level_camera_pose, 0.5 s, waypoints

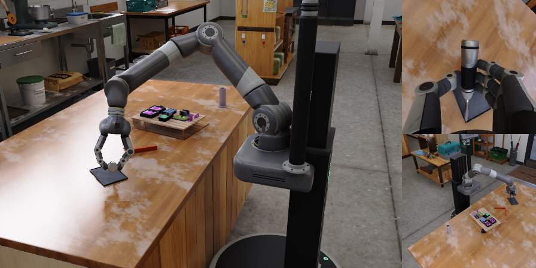R -332 674 1312, -7 88 -46, -97 -17 -18, 27, tips 0 -27 175, 30 24 178, 0 24 178, -30 24 177. Base. Camera 751, -1 39 92, 100 2 0
R417668578493588454403483482027t500500500i500500500m500500500r500500500 B500500500

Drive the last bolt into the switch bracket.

R417668578473583451407465492013t500527489i500483493m500486495r500483494
